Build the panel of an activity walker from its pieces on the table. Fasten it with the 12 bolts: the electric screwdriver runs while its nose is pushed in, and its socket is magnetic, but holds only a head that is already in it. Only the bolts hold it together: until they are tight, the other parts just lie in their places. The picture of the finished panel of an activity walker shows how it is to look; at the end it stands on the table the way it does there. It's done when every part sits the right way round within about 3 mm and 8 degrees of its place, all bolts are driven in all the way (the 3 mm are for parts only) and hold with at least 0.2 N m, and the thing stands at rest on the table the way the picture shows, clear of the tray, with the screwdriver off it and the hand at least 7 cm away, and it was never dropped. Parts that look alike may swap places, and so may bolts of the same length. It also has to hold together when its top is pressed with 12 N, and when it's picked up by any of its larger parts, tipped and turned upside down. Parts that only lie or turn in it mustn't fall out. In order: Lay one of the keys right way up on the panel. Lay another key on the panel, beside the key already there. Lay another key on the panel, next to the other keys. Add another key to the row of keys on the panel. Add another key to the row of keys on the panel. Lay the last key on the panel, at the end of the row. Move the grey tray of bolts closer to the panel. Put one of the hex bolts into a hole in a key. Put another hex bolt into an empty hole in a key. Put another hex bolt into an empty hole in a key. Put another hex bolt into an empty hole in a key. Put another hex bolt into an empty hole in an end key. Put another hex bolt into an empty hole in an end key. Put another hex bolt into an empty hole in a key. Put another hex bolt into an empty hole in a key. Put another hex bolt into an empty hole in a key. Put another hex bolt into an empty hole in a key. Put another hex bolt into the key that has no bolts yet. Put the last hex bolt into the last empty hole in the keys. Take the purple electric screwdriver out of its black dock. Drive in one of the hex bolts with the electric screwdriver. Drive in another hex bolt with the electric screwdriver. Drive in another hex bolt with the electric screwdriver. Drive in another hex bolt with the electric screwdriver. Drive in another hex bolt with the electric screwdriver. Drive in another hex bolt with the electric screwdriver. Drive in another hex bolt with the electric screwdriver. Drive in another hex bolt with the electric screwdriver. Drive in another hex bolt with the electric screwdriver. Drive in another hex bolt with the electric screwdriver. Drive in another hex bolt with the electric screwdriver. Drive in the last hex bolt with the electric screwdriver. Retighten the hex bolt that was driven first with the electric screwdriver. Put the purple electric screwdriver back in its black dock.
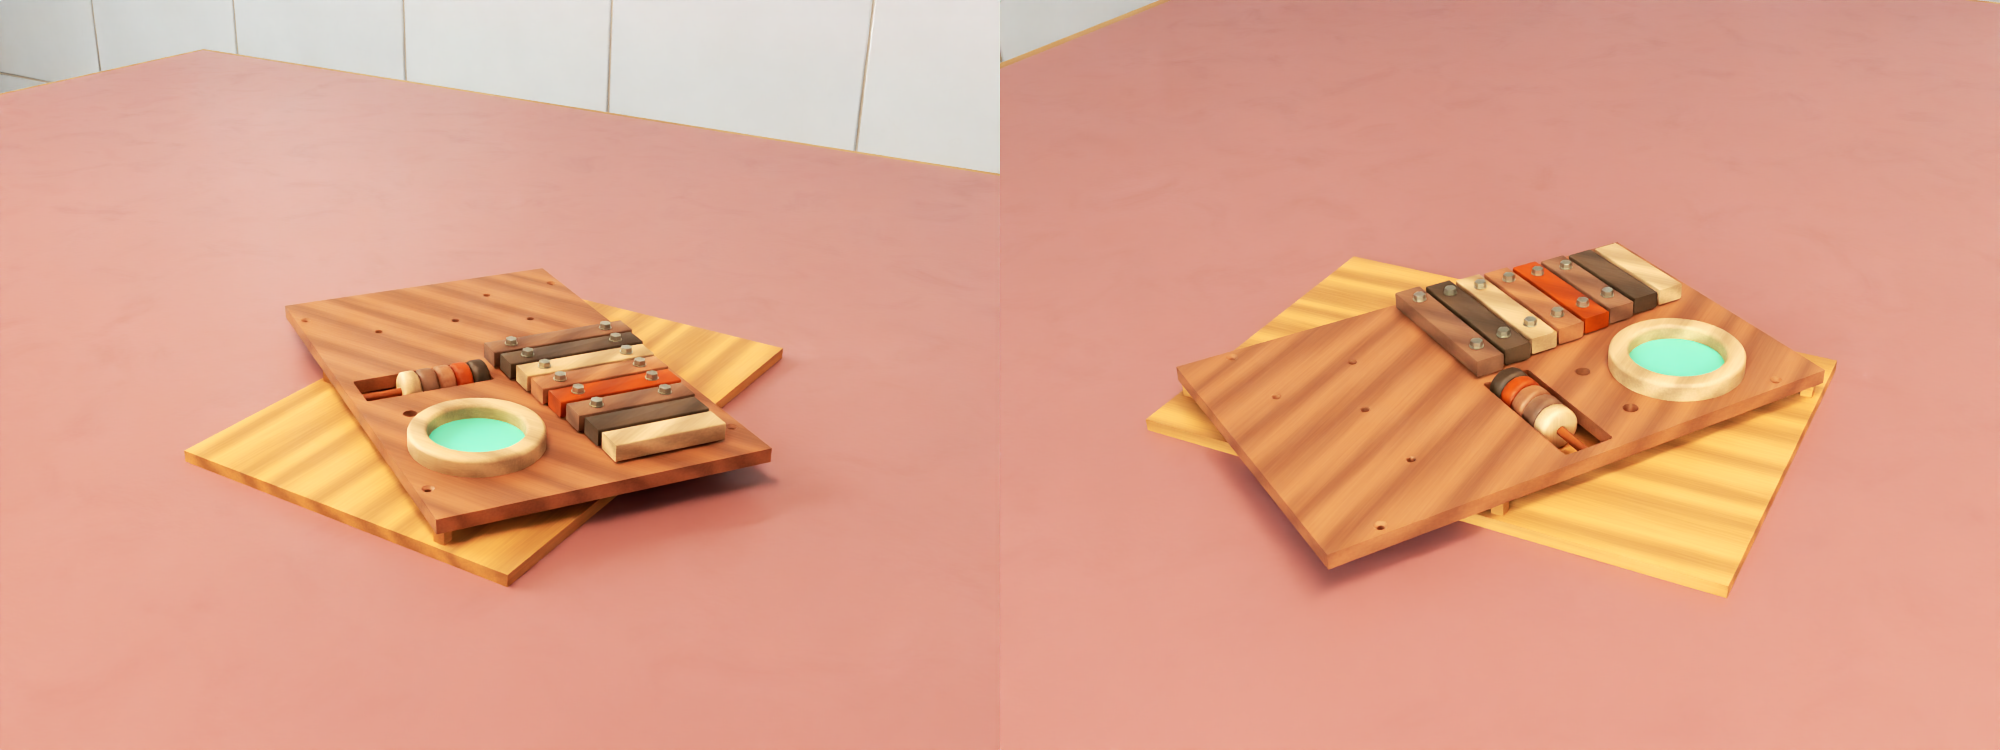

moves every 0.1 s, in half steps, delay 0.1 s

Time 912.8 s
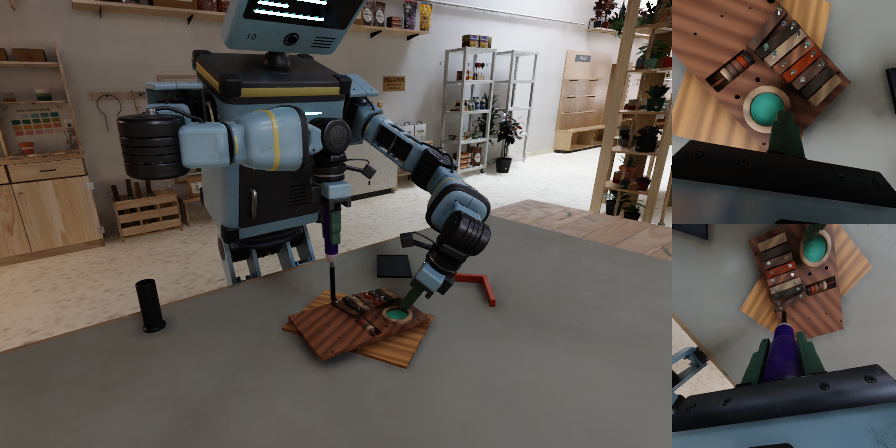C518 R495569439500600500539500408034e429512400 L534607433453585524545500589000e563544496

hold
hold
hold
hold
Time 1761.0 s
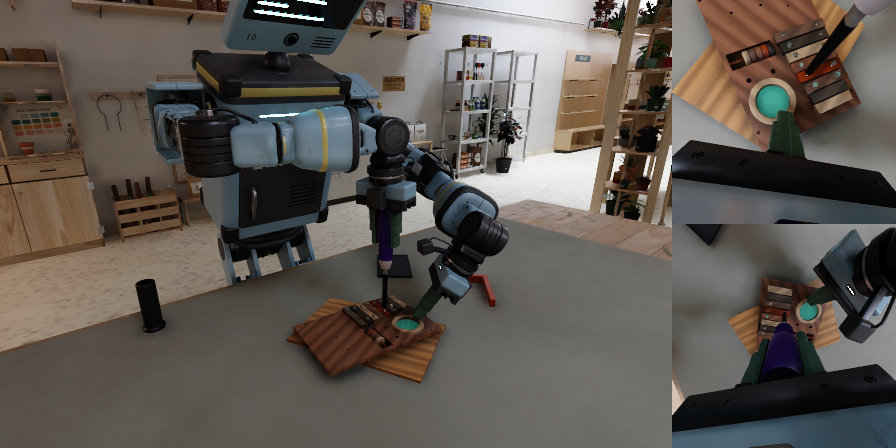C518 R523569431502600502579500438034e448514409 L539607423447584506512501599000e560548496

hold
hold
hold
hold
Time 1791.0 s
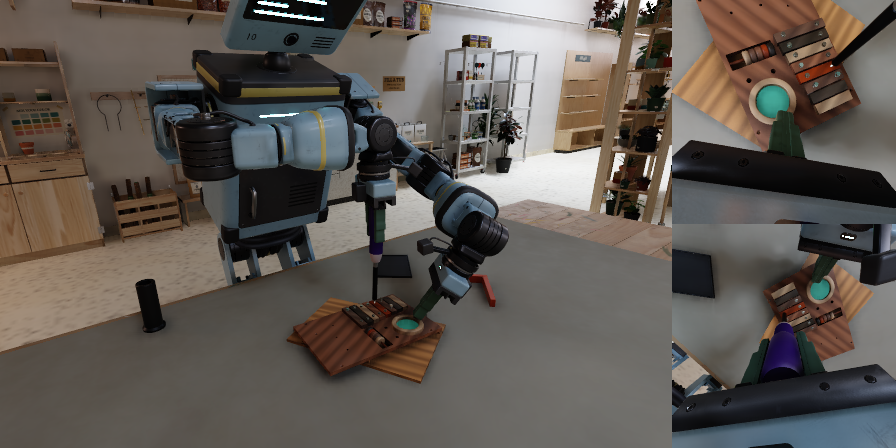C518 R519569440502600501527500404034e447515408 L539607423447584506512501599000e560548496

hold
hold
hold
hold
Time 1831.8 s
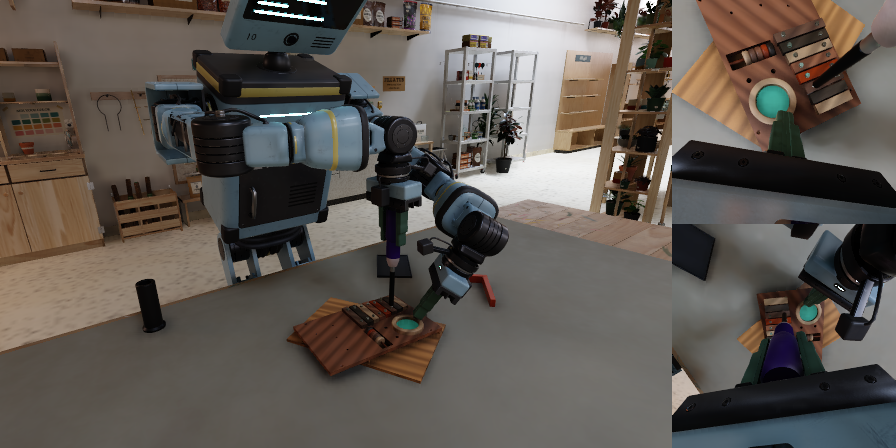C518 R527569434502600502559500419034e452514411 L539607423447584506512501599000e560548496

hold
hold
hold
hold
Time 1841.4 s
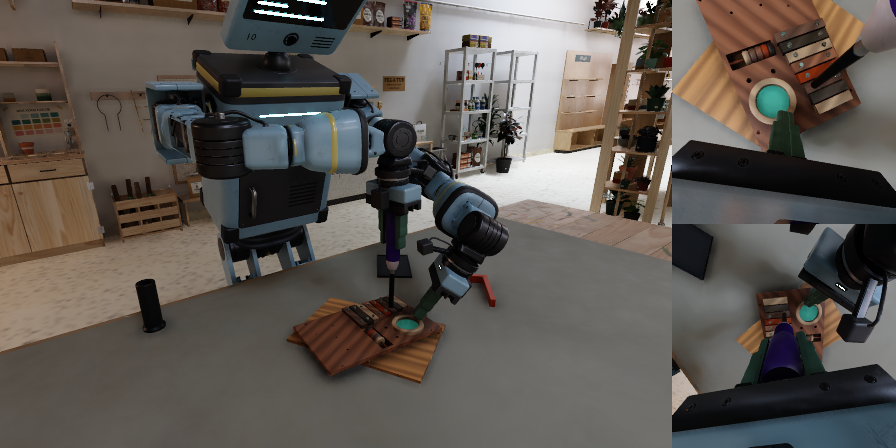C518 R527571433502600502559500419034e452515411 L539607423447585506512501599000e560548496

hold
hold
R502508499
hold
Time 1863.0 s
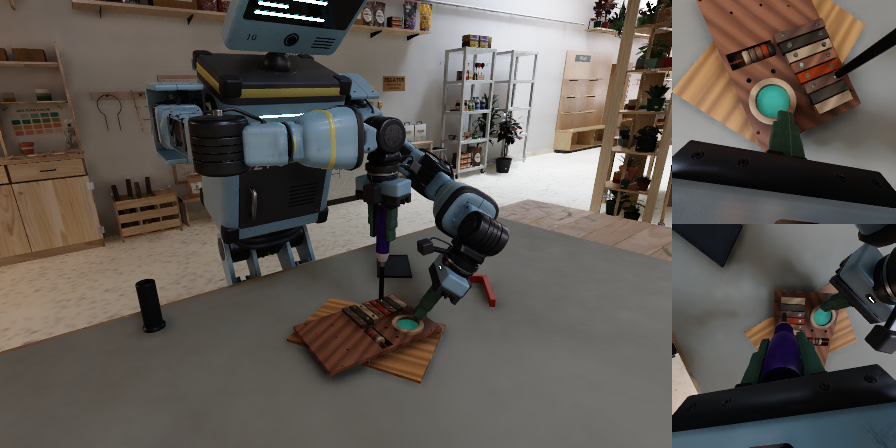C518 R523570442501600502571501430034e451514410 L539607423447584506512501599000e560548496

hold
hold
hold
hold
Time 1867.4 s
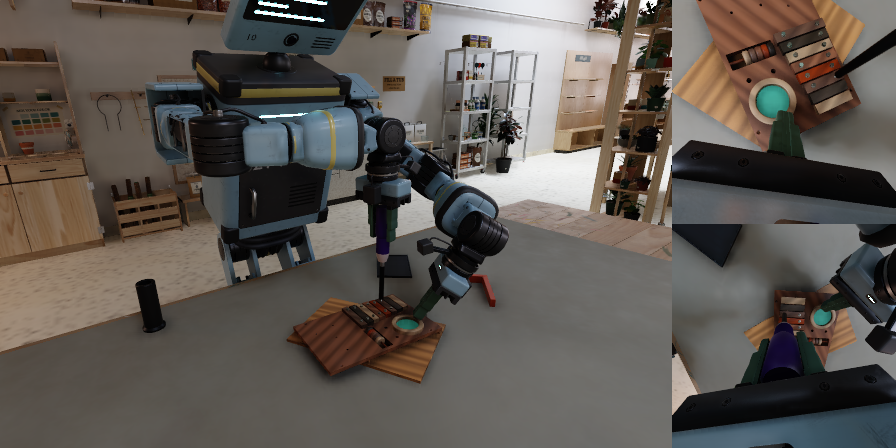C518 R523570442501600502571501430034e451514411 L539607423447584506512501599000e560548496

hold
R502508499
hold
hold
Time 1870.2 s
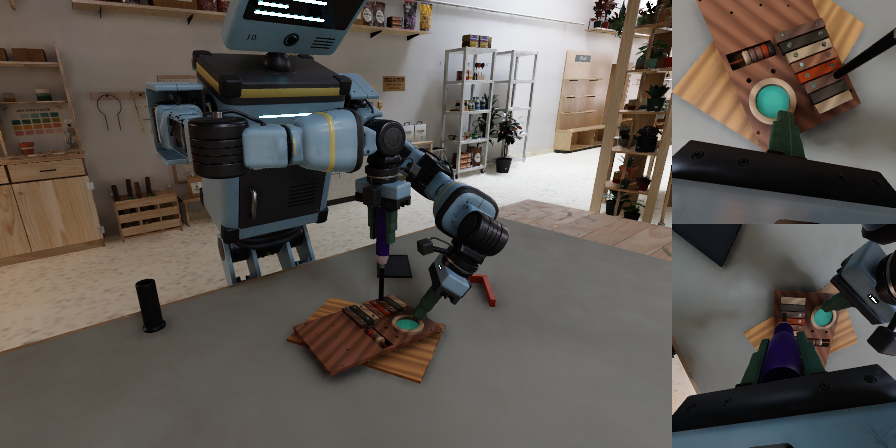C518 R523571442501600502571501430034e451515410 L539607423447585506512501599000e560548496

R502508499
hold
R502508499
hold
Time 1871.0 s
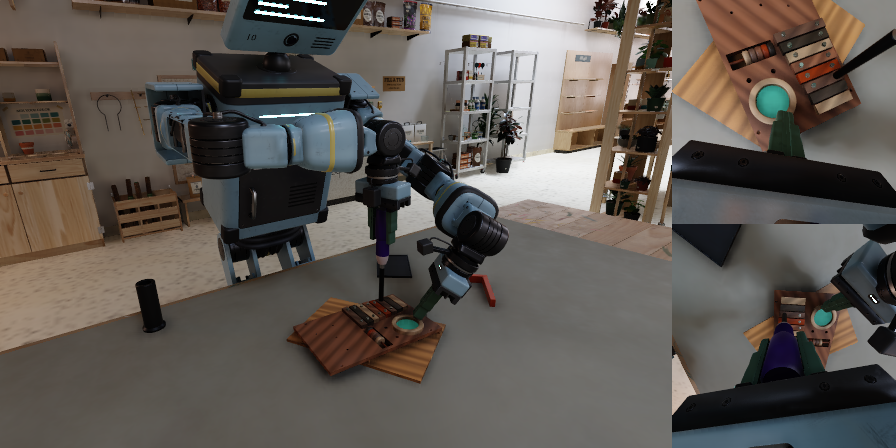C518 R523571442501600502571501430034e451515410 L539607423447585506512501599000e560548496

R502508499
hold
hold
R502508499
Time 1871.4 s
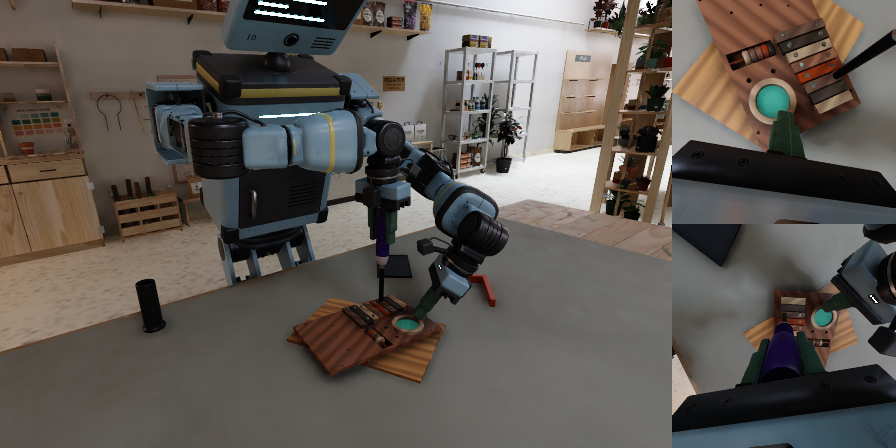C518 R523571442501600502571501430034e451515410 L539607423447585506512501599000e560548496

hold
hold
R502508499
hold
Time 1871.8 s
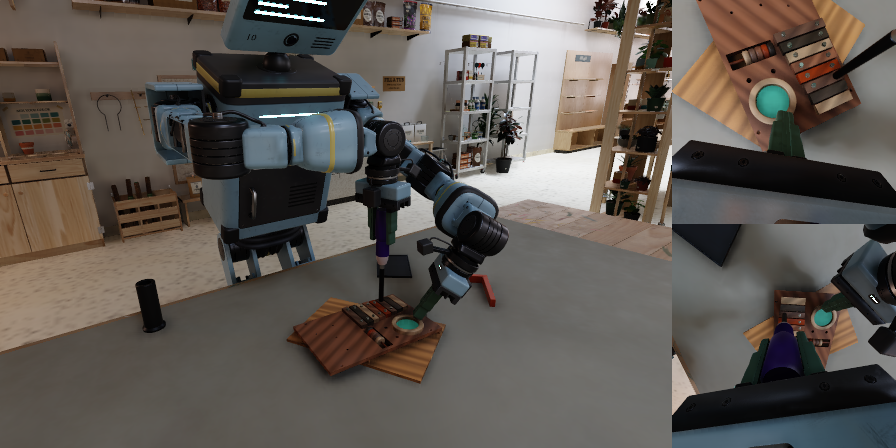C518 R523571442501600502571501430034e451515410 L539607423447585506512501599000e560548496

hold
R502508499
hold
R502510499
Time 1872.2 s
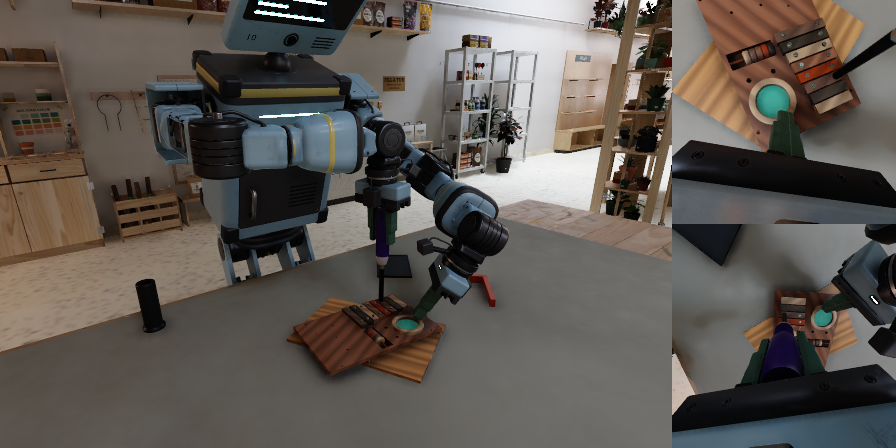C518 R523572442501600502571501430034e451515410 L539607423447585506512501599000e560548496

hold
hold
hold
hold
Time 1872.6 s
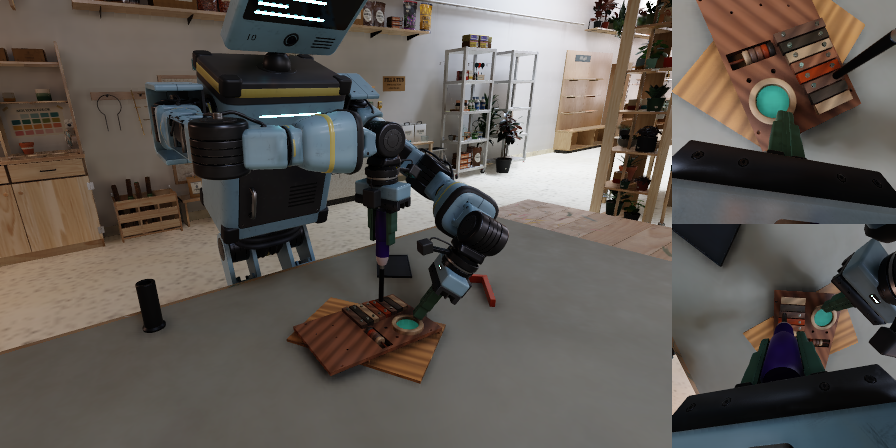C518 R523572442501600502571501430034e451515410 L539607423447585506512501599000e560548496

hold
hold
R502506499
R502502499
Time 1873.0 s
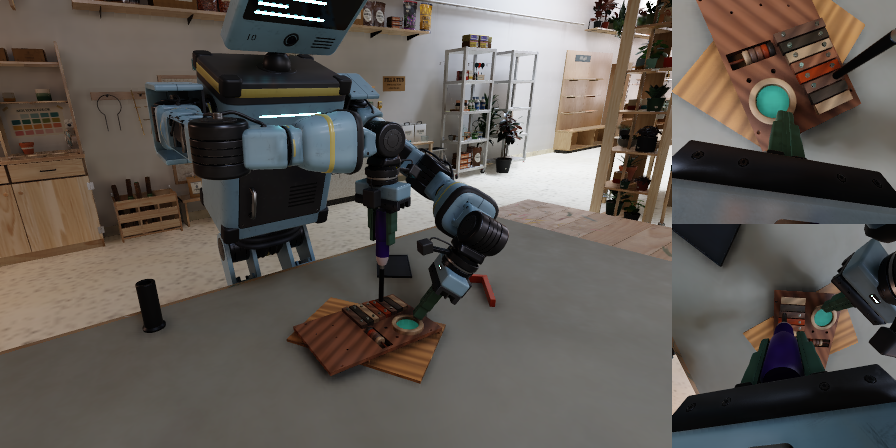C518 R523572442501600502571501430034e451515410 L539607423447585506512501599000e560548496

R502500499
R502500499
hold
hold
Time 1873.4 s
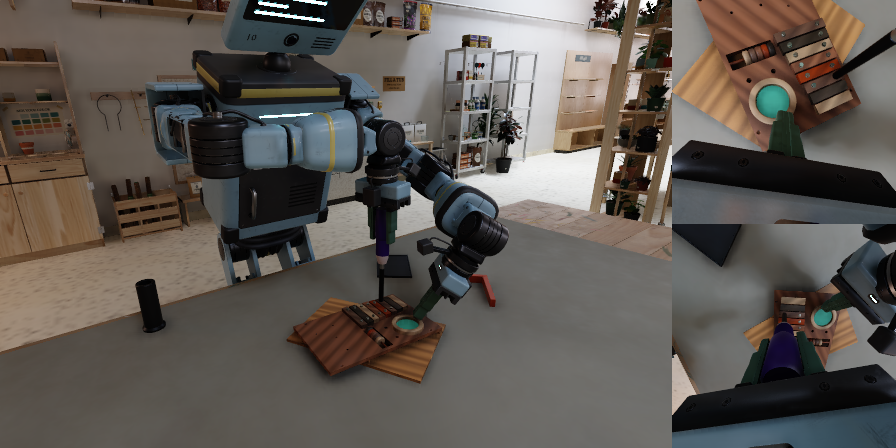C518 R523571442501600502571501430034e451515410 L539607423447584506512501599000e560548496

hold
hold
hold
hold
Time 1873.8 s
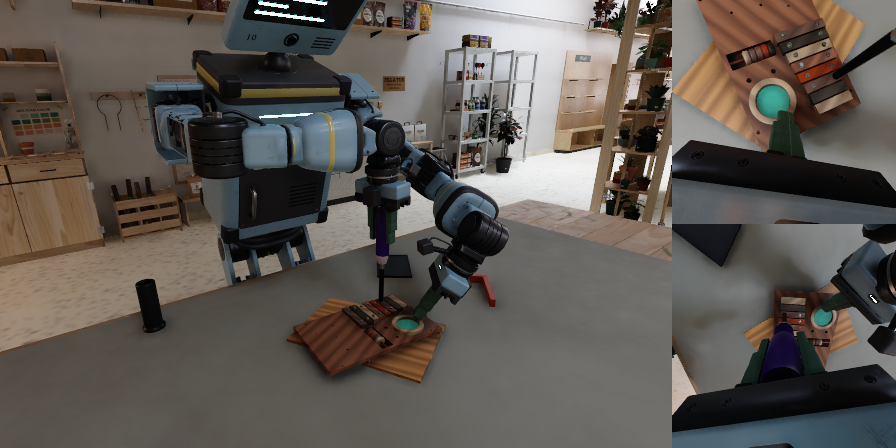C518 R523571442501600502571501430034e451515410 L539607423447584506512501599000e560548496

hold
hold
hold
hold
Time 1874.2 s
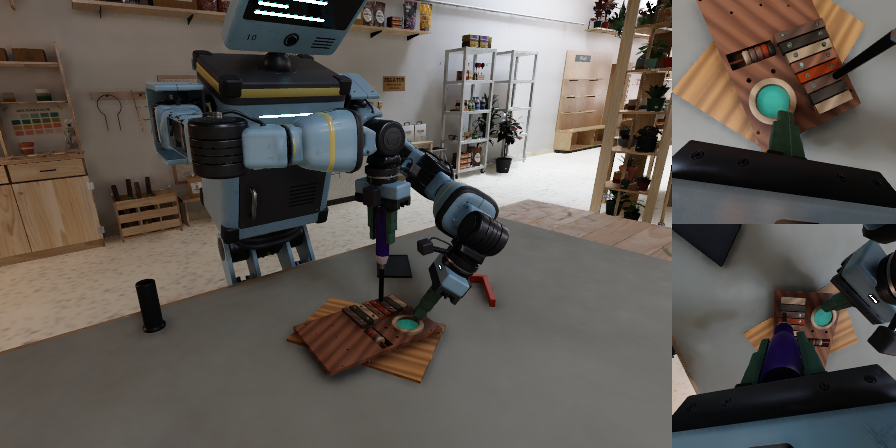C518 R523571442501600502571501430034e451515410 L539607423447584506512501599000e560548496

hold
hold
hold
hold
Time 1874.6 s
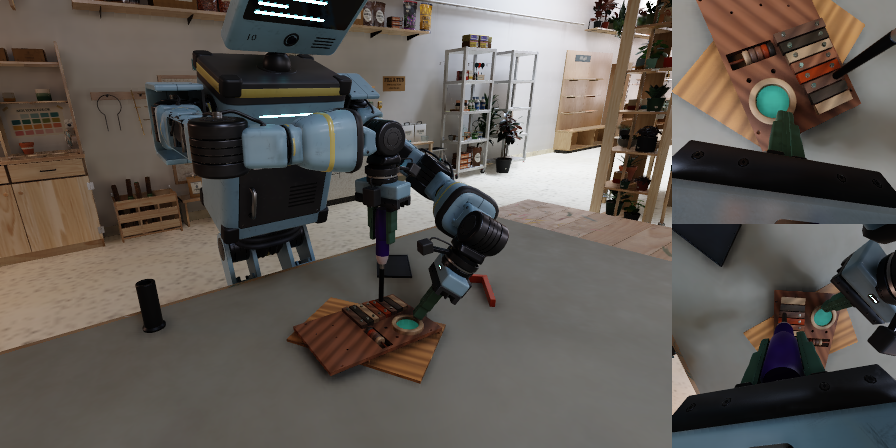C518 R523571442501600502571501430034e451515410 L539607423447584506512501599000e560548496

hold
hold
hold
hold
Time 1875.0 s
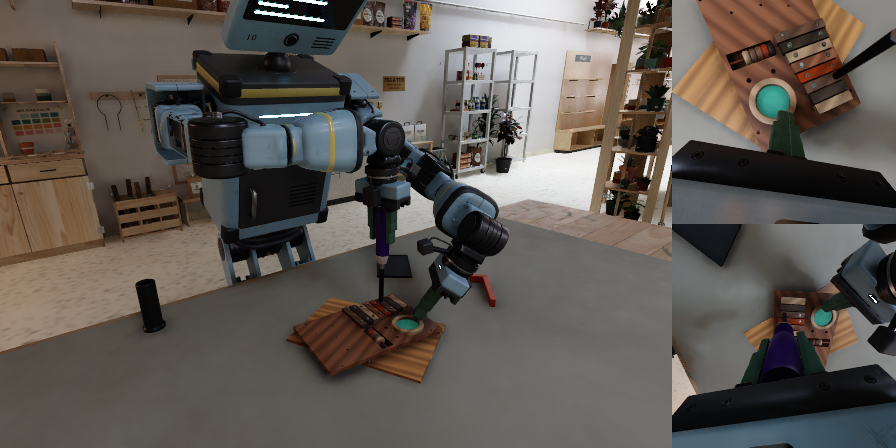C518 R523571442501600502571501430034e451515410 L539607423447584506512501599000e560548496

hold
hold
hold
hold
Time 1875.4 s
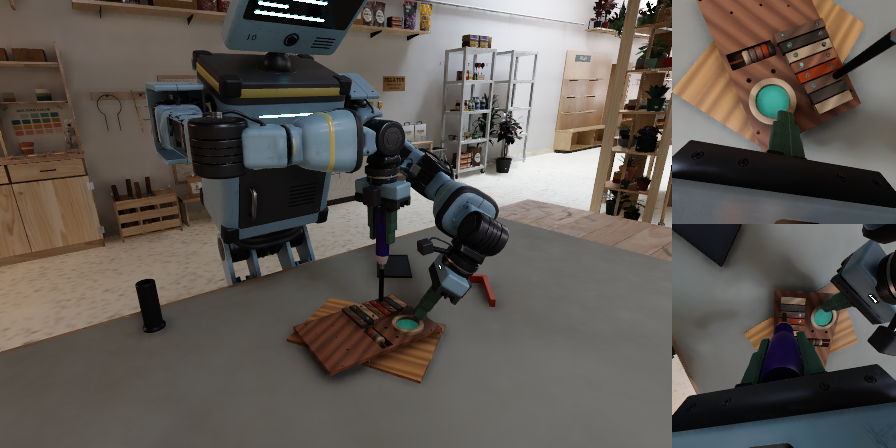C518 R523571442501600502571501430034e451515410 L539607423447584506512501599000e560548496

hold
hold
hold
hold
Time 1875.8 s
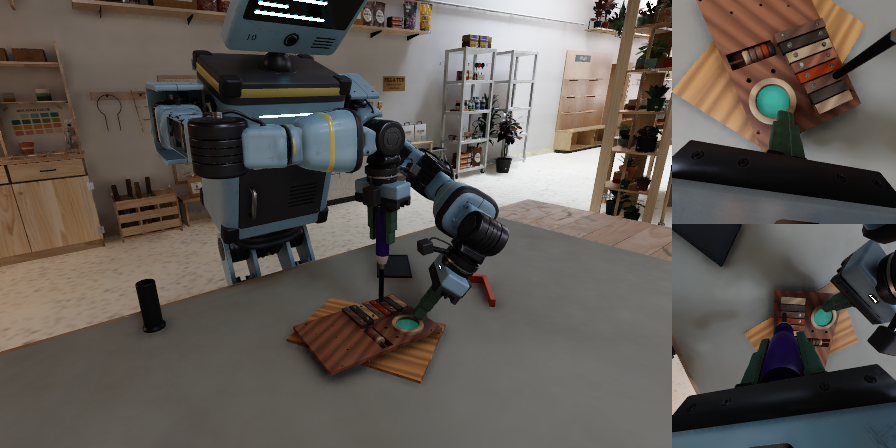C518 R523571442501600502571501430034e451515410 L539607423447584506512501599000e560548496

hold
hold
hold
hold
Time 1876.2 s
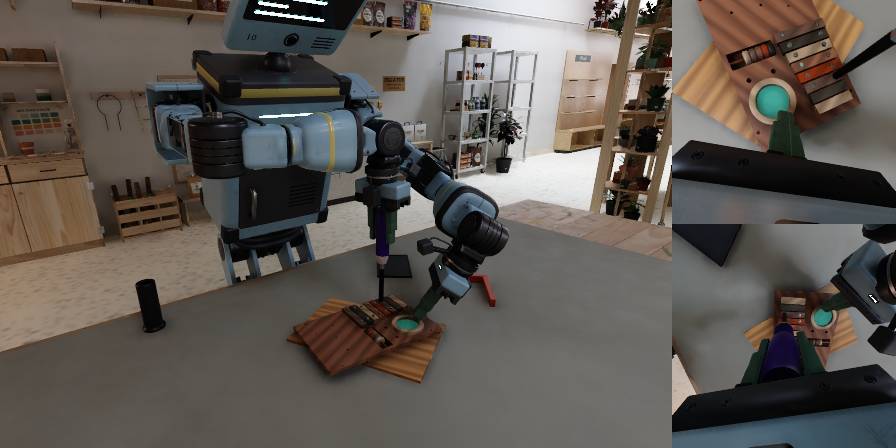C518 R523571442501600502571501430034e451515410 L539607423447584506512501599000e560548496

hold
hold
hold
hold
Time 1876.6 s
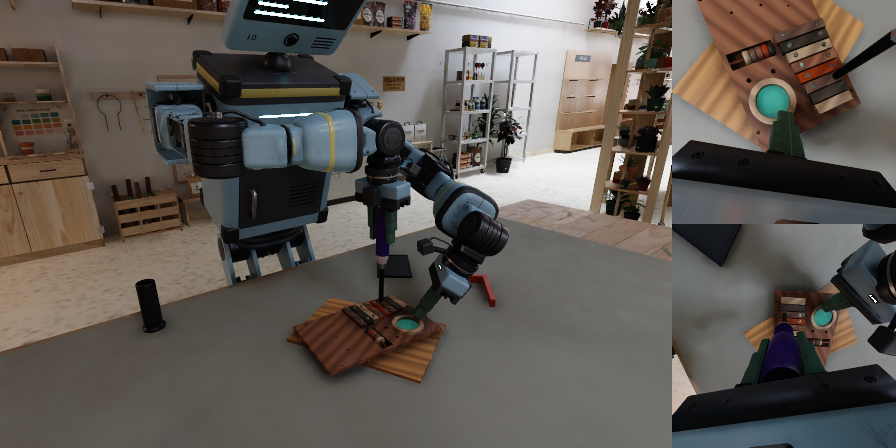C518 R523571442501600502571501430034e451515410 L539607423447584506512501599000e560548496

hold
hold
hold
hold
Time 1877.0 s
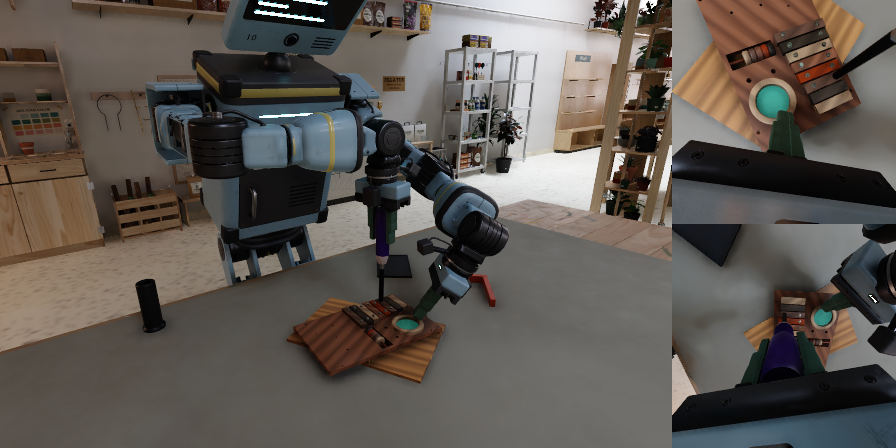C518 R523571442501600502571501430034e451515410 L539607423447584506512501599000e560548496

hold
hold
hold
hold
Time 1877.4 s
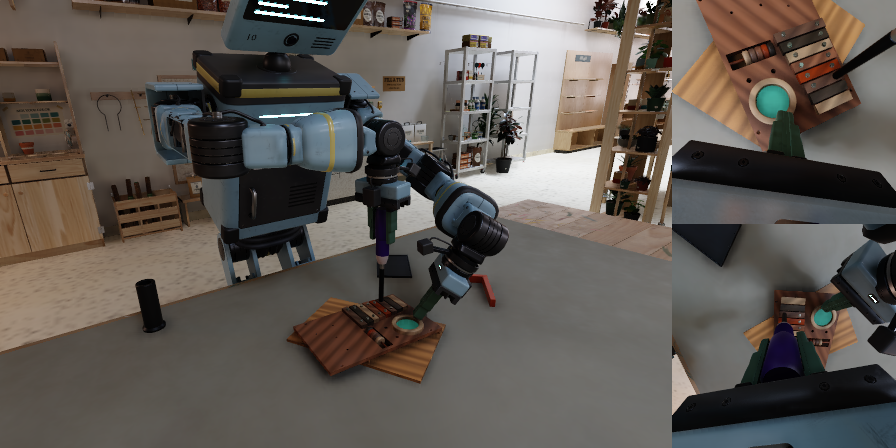C518 R523571442501600502571501430034e451515410 L539607423447584506512501599000e560548496

hold
hold
hold
hold
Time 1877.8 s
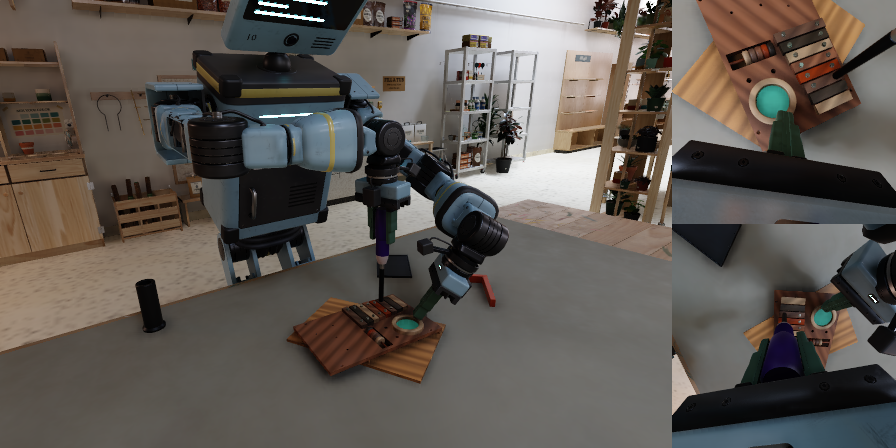C518 R523571442501600502571501430034e451515410 L539607423447584506512501599000e560548496

hold
hold
hold
hold
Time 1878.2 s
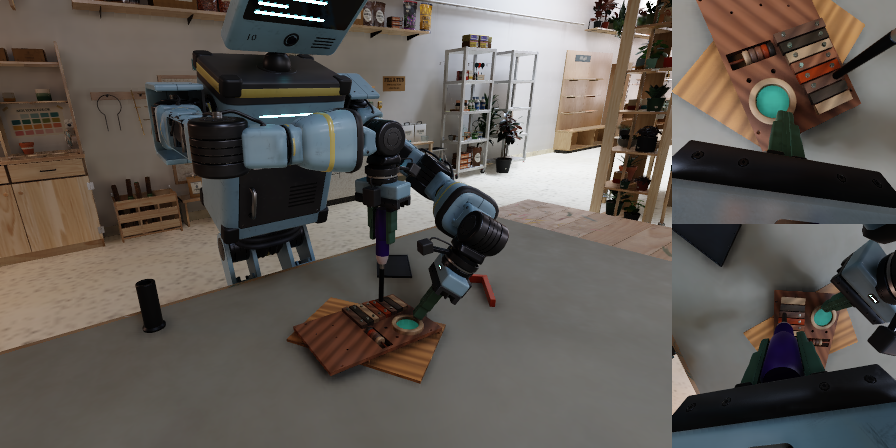C518 R523571442501600502571501430034e451515410 L539607423447584506512501599000e560548496

hold
hold
hold
hold
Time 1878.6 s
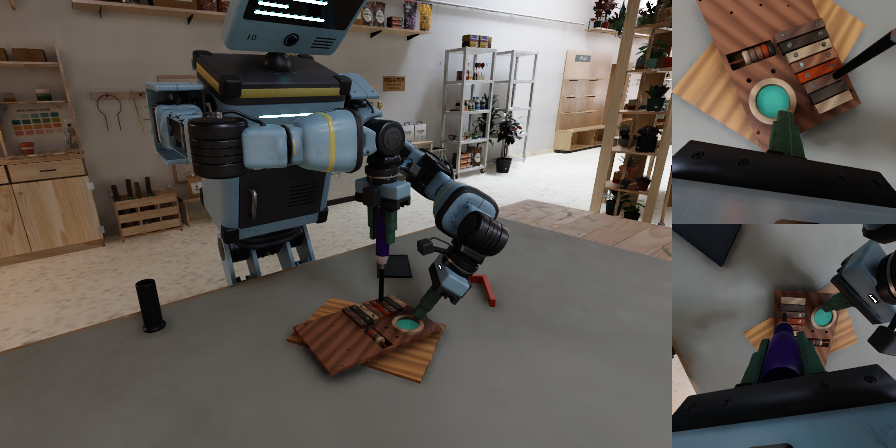C518 R523571442501600502571501430034e451515410 L539607423447584506512501599000e560548496

hold
hold
hold
hold
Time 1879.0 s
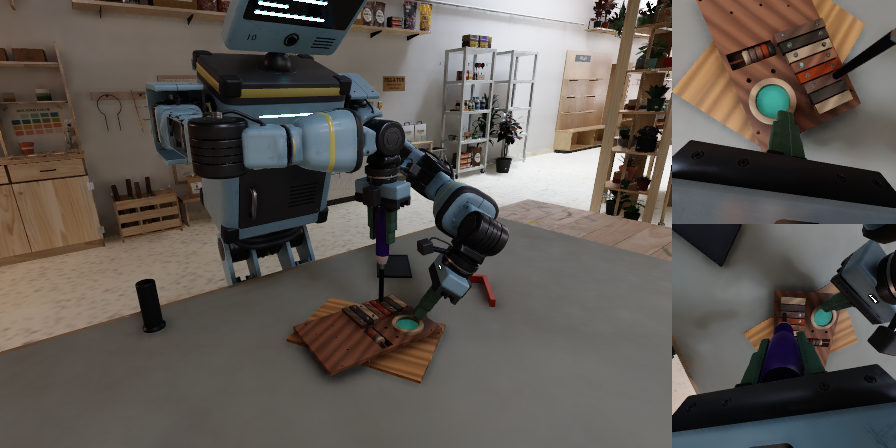C518 R523571442501600502571501430034e451515410 L539607423447584506512501599000e560548496

hold
hold
hold
hold
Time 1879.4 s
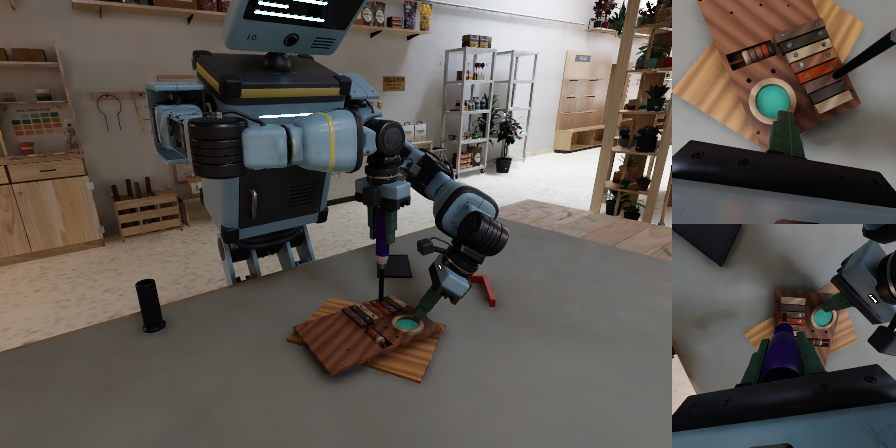C518 R523571442501600502571501430034e451515410 L539607423447584506512501599000e560548496

hold
hold
hold
hold
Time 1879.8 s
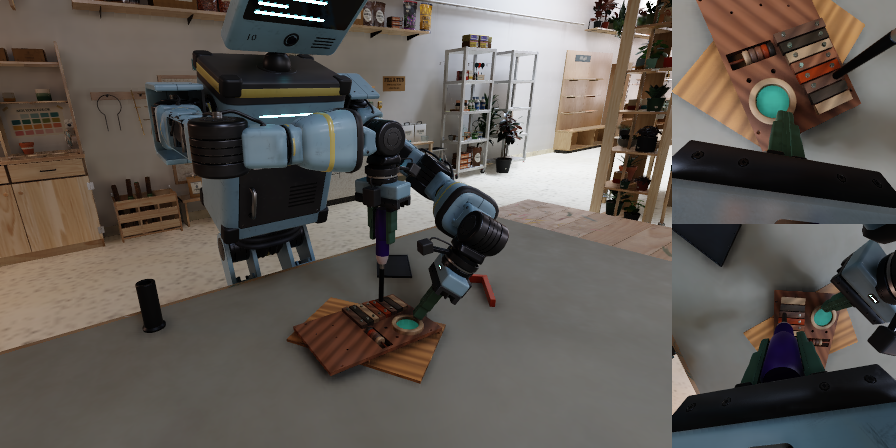C518 R523571442501600502571501430034e451515410 L539607423447584506512501599000e560548496

hold
hold
hold
hold
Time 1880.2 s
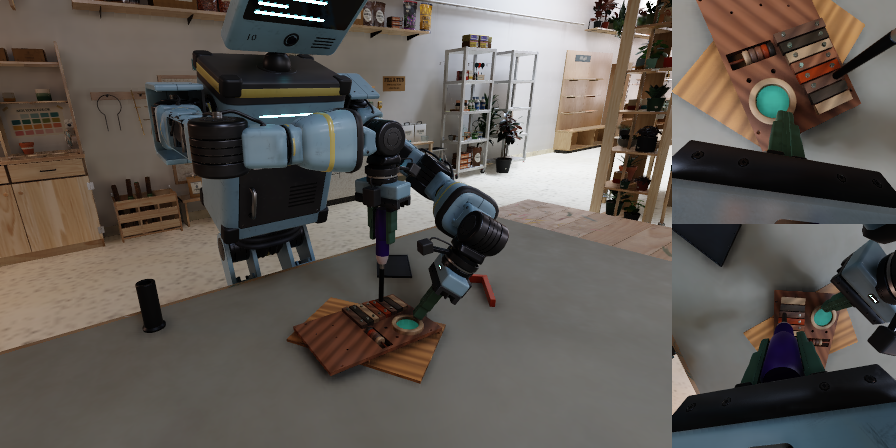C518 R523571442501600502571501430034e451515410 L539607423447584506512501599000e560548496

hold
hold
hold
hold
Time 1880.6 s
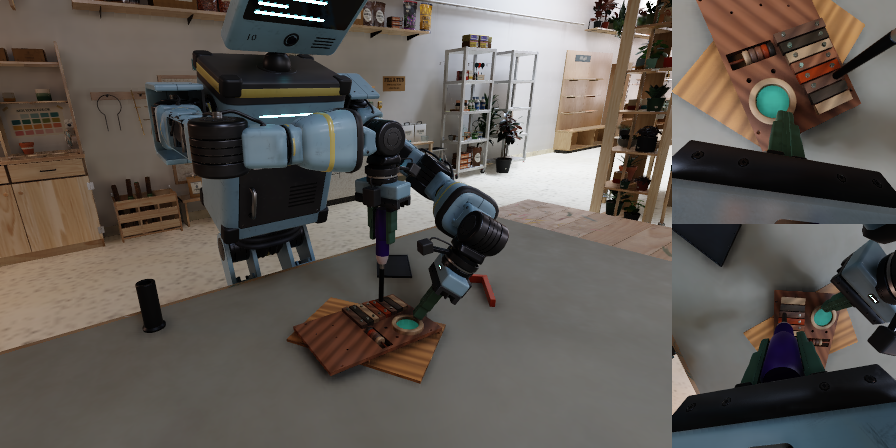C518 R523571442501600502571501430034e451515410 L539607423447584506512501599000e560548496

hold
hold
hold
hold
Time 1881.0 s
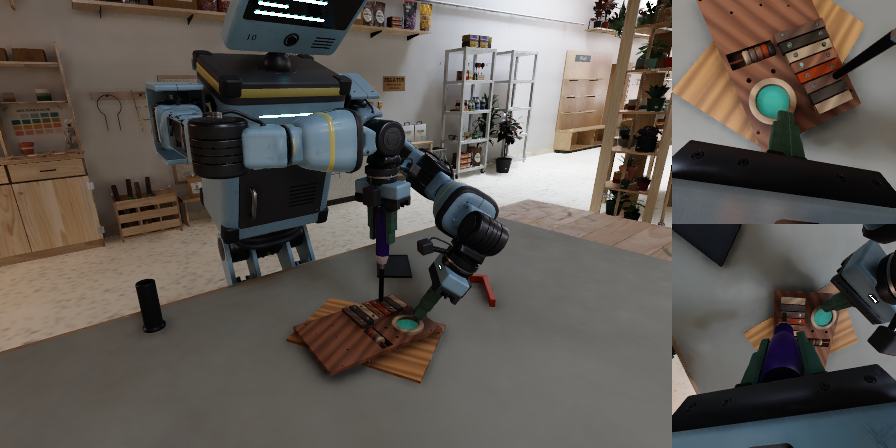C518 R523571442501600502571501430034e451515410 L539607423447584506512501599000e560548496

hold
hold
hold
hold
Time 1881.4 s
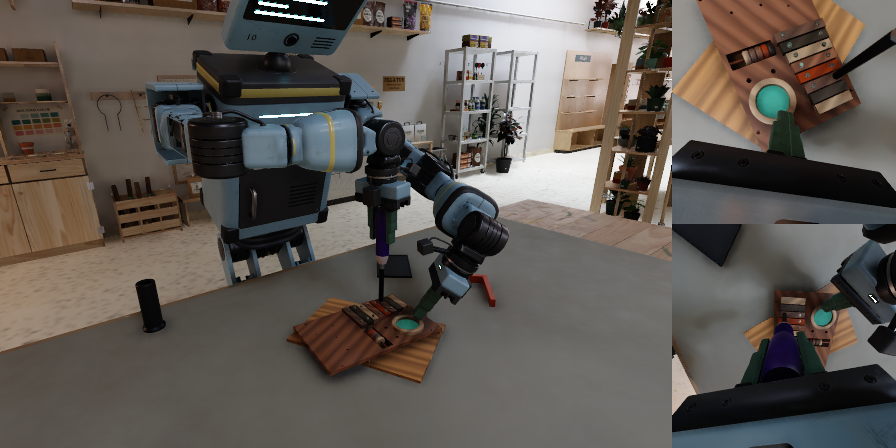C518 R523571442501600502571501430034e451515410 L539607423447584506512501599000e560548496

hold
hold
hold
hold
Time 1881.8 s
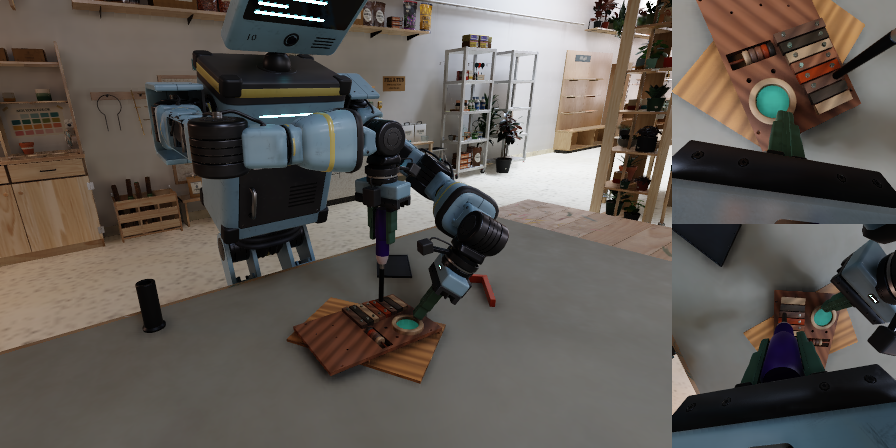C518 R523571442501600502571501430034e451515410 L539607423447584506512501599000e560548496

hold
R502500499
R502496499
R502494499
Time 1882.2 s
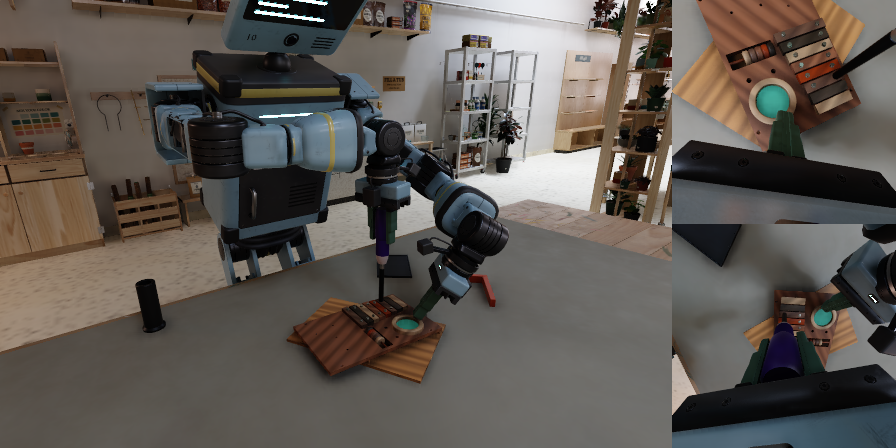C518 R523571442501600502571501430034e451515410 L539607423447584506512501599000e560548496

R503492500
R503488500
R502490499
R499492496
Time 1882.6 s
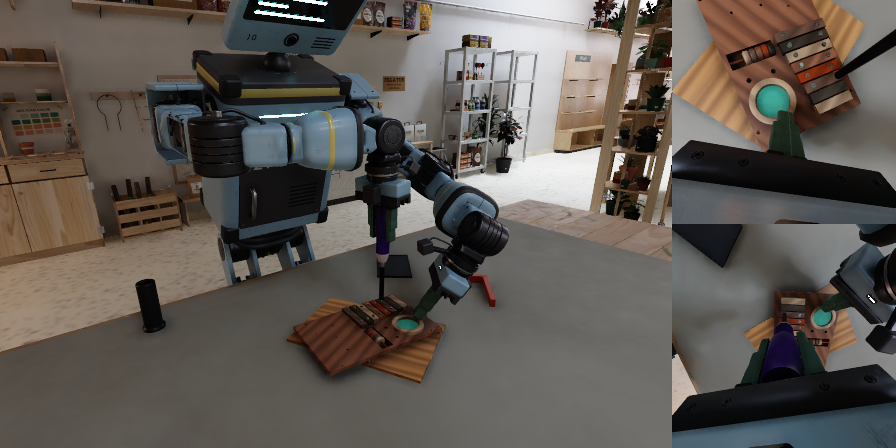C518 R523570442502600502571501430034e451514410 L539607423447584506512501599000e560548496

R496492495500502500500
R489494486500506500500
R479494476500510500500
R468496466500514500500
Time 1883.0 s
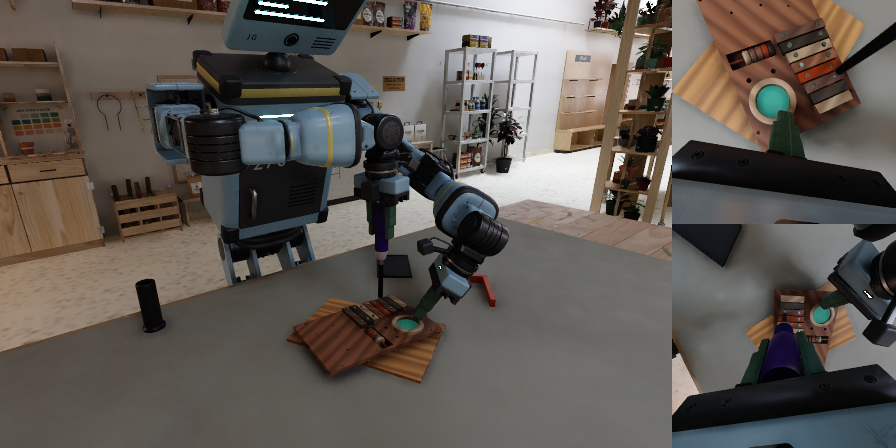C518 R521568439502600502569500427034e448513408 L539607423447584506512501599000e560548496

R463498460500518500500
R461500457501518502500
R460502455501518502500
R462502459500518500500
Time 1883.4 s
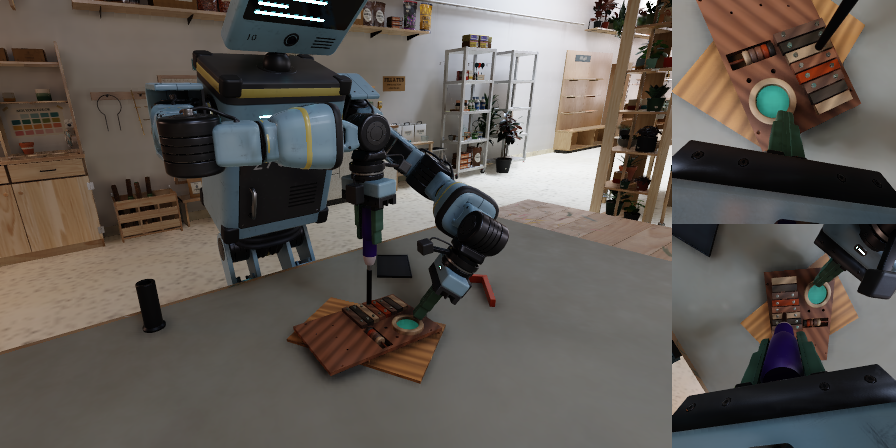C518 R513568431502600502559501419034e438513403 L539607423447584506512501599000e560548496

R466500463500516500500
R475498471501512502500
R484500480501508502500
R493500491
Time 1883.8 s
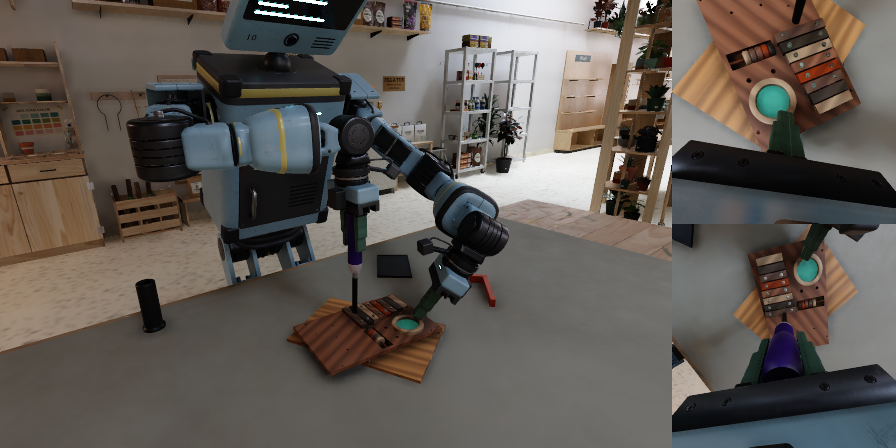C518 R506568424502600502550501413034e430513401 L539607423447584506512501599000e560548496

hold
hold
hold
hold
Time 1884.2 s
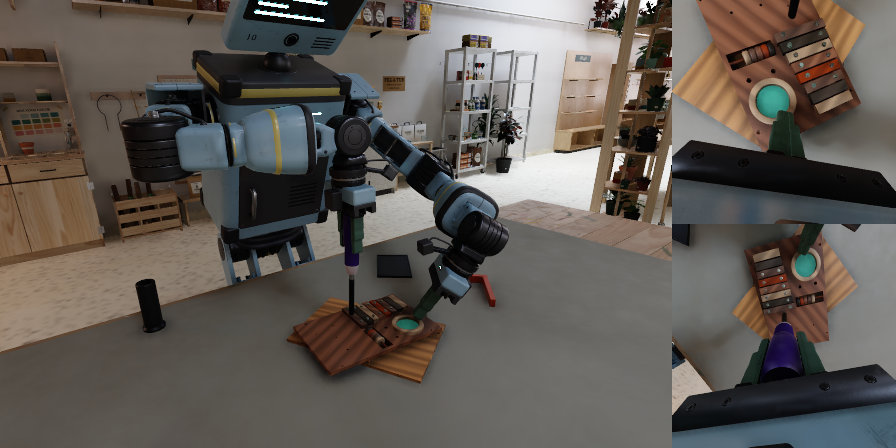C518 R505568423502600502549501413034e430513401 L539607423447584506512501599000e560548496

hold
hold
hold
hold
